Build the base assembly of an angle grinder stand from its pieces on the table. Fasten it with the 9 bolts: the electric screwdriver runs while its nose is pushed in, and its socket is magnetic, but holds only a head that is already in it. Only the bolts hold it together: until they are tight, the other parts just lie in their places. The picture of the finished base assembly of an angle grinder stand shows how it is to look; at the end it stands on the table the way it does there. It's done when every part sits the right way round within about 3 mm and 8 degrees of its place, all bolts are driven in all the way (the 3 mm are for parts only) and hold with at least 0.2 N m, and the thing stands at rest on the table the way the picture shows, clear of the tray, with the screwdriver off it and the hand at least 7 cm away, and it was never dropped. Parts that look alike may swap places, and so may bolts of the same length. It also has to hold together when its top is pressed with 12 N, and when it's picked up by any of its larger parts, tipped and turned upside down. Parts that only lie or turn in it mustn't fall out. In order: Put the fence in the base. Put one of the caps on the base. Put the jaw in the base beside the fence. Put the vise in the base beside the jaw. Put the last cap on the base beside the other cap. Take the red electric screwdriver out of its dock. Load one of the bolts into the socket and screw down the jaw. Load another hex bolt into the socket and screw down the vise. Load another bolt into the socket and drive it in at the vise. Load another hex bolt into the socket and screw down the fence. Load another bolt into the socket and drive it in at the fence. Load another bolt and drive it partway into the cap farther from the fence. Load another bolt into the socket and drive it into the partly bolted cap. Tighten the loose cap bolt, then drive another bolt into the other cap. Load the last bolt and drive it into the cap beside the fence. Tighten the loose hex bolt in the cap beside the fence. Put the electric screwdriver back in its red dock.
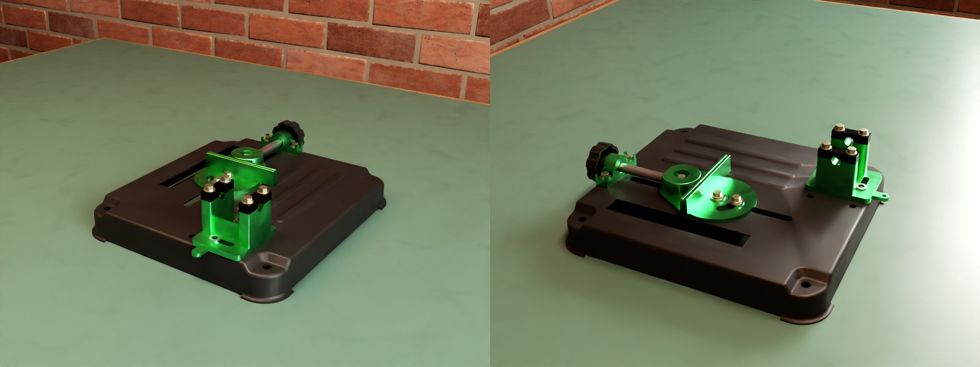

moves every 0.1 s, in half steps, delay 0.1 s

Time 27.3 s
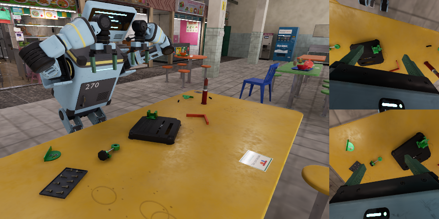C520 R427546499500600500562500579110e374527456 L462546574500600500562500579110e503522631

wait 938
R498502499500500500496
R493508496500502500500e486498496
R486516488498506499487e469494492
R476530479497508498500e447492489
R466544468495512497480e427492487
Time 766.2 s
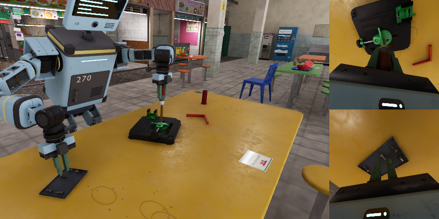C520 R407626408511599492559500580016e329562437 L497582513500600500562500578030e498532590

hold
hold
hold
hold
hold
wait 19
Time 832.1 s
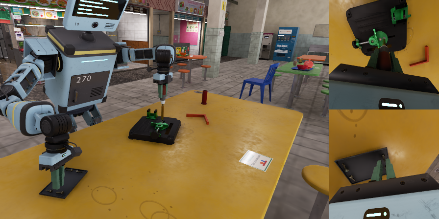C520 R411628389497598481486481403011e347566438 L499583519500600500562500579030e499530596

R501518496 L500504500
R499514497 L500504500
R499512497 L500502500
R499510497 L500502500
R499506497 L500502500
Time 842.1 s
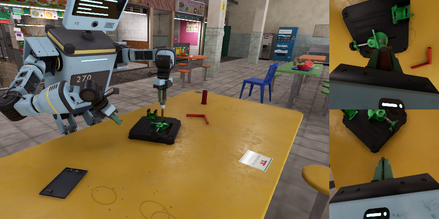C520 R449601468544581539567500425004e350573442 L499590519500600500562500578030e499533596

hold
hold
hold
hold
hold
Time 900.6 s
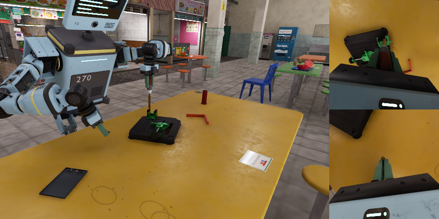C520 R441606455542587527553501415004e343571440 L478577548500600500562500578030e501527622

R534482561509476487500 L501500498
R522488539506486492500
R513492520503492495500
R508494510
R503496502
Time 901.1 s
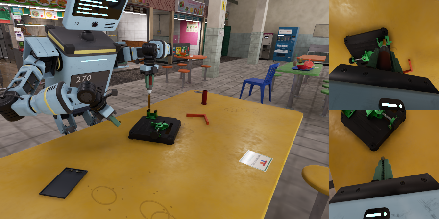C520 R447602467544581539566500425004e348574442 L478577548500600501562500578030e501527621

R503498499 L500500500
R502498501
R502498501
R502498501
R502498501
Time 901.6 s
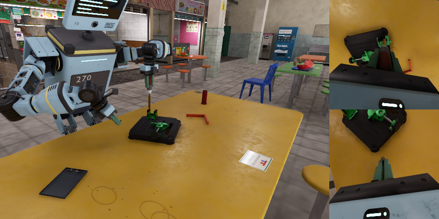C520 R448601468544581539566500425004e349573442 L478577548500600501562500578030e501527621

R502498501
R502498501
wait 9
L500502500
L500504500
L500508500
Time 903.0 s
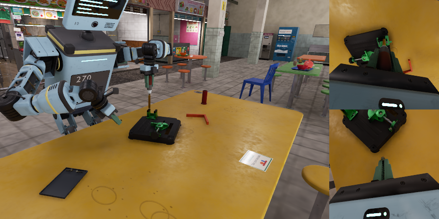C520 R448601468544581539566500425004e349573442 L478577548500600501562500578030e501527621

L500512500
L500512500
hold
hold
hold
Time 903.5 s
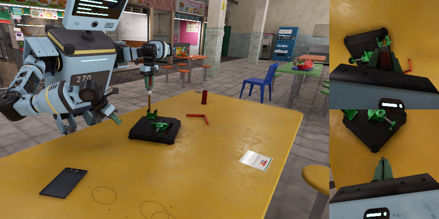C520 R448601468544581539566500425004e349573442 L478577548500600501562499578030e501527621

hold
hold
hold
hold
hold
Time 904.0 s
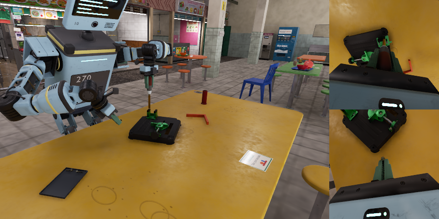C520 R448601468544581539566500425004e349573442 L478577548500600501562499578030e501528621

hold
L502504501
L502502501
L502500501
L500498500
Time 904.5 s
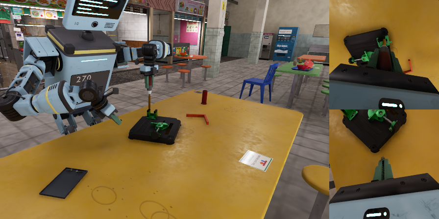C520 R448601468544581539566500425004e349573442 L478577548500600501562500578030e501527621

hold
hold
hold
hold
hold
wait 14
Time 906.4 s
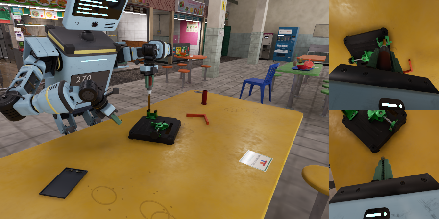C520 R448601468544581539566500425004e349573442 L478577548500600501562500578030e501527621

hold
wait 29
L500498500
L500494500
L500488500
L501482498
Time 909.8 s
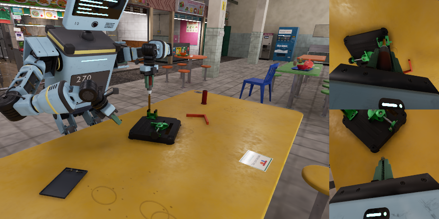C520 R448601468544581539566500425004e349573442 L478577548500600501562499578030e501527621

L501474498
L498468496499502502500
L497466483493506503500
L498470467487512506500
L496478445481520511500
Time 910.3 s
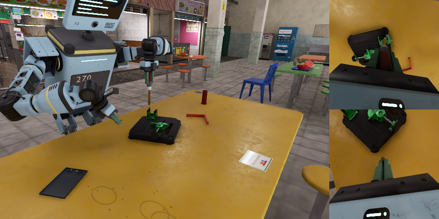C520 R448601468544581539566500425004e349573442 L478569545498600497565503576030e501525620

L495488425475526512500
L493496409468530515500
L490502400465534517500e503528463
Re498492496 L489504397462536518500
L488502399462536518500
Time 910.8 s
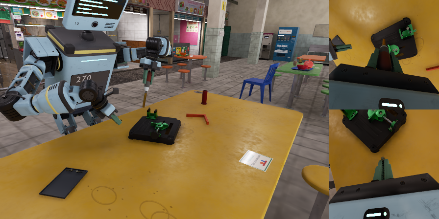C520 R448601468544581539566500425004e349573441 L476567522480594473580531551030e501532610

L489500401465536517500
L489500404465534517500
L489504411466530516500
L487510422470526513500
L485512440479520510500e487530455
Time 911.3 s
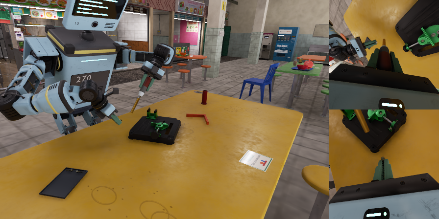C520 R448601468544581539566500425004e349572441 L473568496455577455583554510030e499544595

L487512455486514507500
L489512473
L490512486497502501500
L493508496
hold
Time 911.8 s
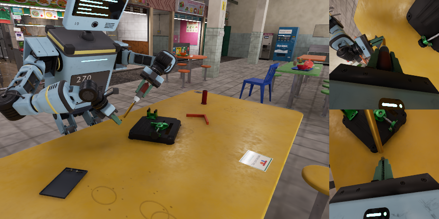C520 R448601468544581539566500425004e349572441 L470572487448571453581558498030e497548589

L500500500
hold
hold
R500498500
hold
L499498502499500502500
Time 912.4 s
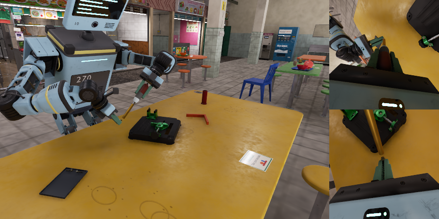C520 R448601468544581539566500425004e349572441 L470572487448571453581558498030e497548589

hold
L500498500
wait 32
R502498501
R505494503
R507492504
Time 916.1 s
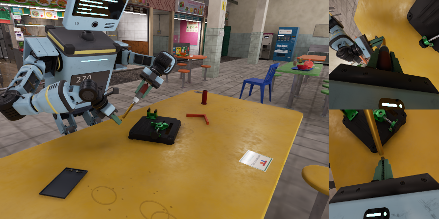C520 R449601468544581539566500425004e349572441 L470572487447571453581558497030e497548589

R506494506
R504496505 L500498500503496502500
R502496504 L500498500516480513500
L500498500527462525500
R502496501 L500498500532454531500
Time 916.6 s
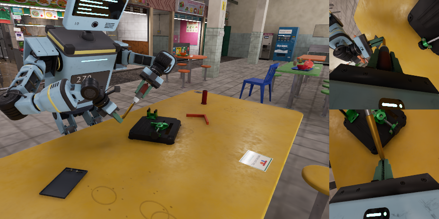C520 R450599469544581539566500425004e351572441 L470572487448571453576564511030e497547589

L500500500535454530500e502484501
L498500499535454530500
L498500499537452532500
R501498503 L498500499537452532500
L498498499535454530500
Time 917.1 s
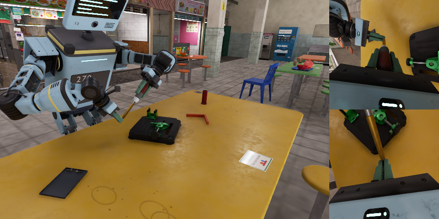C520 R450599469544581539566500425004e351572441 L470572487447571453539569561030e498544589

L498500499535454530500e500482500
R502496501 L498500499535452530500
L500500500535452530500
L501502498533456529500
R500498500 L501498498519474518500
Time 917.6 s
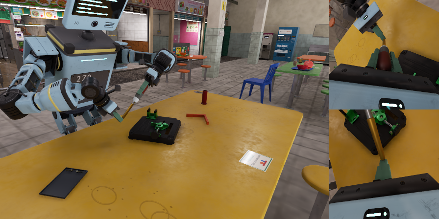C520 R450598470544581539566500425000e351571441 L469572487447571453487547587029e498540589

L500498500506492506500
hold
hold
hold
hold
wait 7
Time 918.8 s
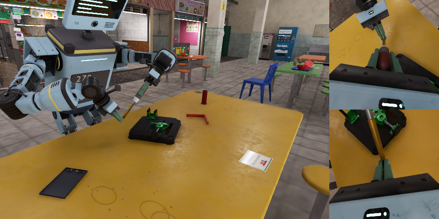C520 R450598470544581539566500425004e351571441 L469572487447571453478542588029e498540589

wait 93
R500502500500500500514
R500502500500500500503
R500502500500500500505
hold
R498500499 L502498501
hold
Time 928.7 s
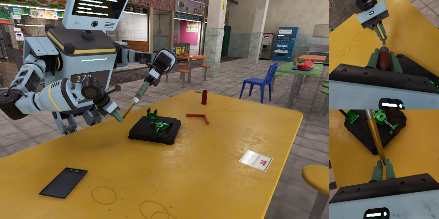C520 R450598470544581539566500425011e351571441 L469572487447571453478542588029e498540589

R498500499500500500503
R497498501
R493494496
R489490488499502502500
R480490480499506504500 L499498502
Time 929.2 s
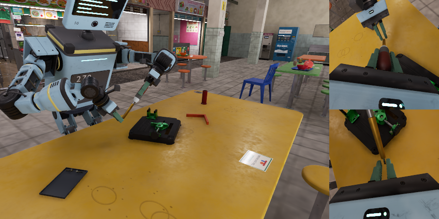C520 R449598469544581539566500425014e350570441 L470572487447571453478542588029e498540590

R468498465501512510500 L500498507502502497500
R457510450499516516503 L501496520503506492500
R448524437500522522500 L504494541506514484500
R441532430499526526496 L507494562508524477500e508468527
R436536426498530528500 L510490583511532469500
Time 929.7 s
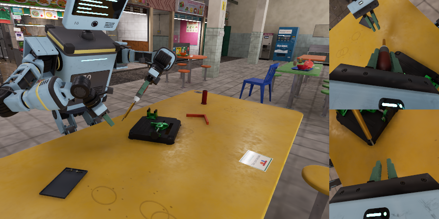C520 R438600455537587532553508416017e341567439 L470571494450577460489540591029e499536593

R436538426498530528500 L512488597513536463500
R435540424498530528500 L512484601514538461500
R437542422497530529500 L514486603515540459500e503454543
R438540423499530531500 L514486603516542458500
R440538427498530528500 L514488603517540461500
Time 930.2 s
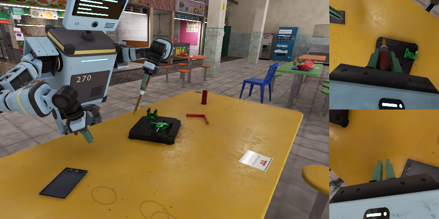C520 R422610436523595523527517405010e335565438 L473569517469594482529527592029e500527603

R442536432497528527500 L511490592513534466500
R445540442498524525500 L510498576512528472500
R457538452499518519500 L510506554509522479500e497484527
R472534467498514513500e503498502 L508510532506514487500
R487526484 L504510515503506492500e501500506
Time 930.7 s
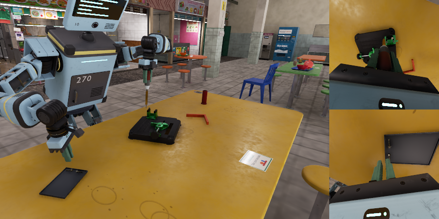C520 R407622418504598519497519402010e334565438 L476569541497600500561502579029e500519615

R496516495499502502500e503500502 L501510506
R499516502 L501512503e501508498
L500504500
R501496498 L499496497
R501506503
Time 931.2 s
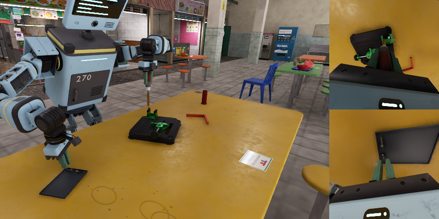C520 R406625417503598518495518402010e334564438 L476570542500600500562500579029e500520615

L500500500
hold
R500500500
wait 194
R500502500 L500500500
R500506500
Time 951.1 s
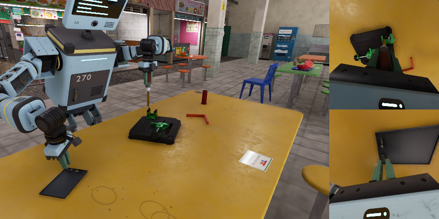C520 R406626417502598518495519402010e335565438 L476571542500600500562500579029e500521615

R499510502500498500500 L500502500
R499516502499496502500 L499504502
R501520503 L499506502
R501518503 L500504500
R501514503 L498504499
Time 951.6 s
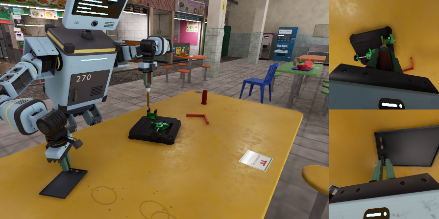C520 R406629418501598518496518402010e335566439 L476572542500600500562500579029e500522615

R501512503
R501510503 L500502500
R499506502 L502502501
L502504501
R500502500 L500502500
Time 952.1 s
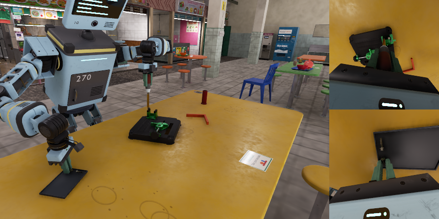C520 R406632418501598518496518402010e335567439 L476573542500600500562500579029e500522615

L498502499
hold
hold
hold
hold
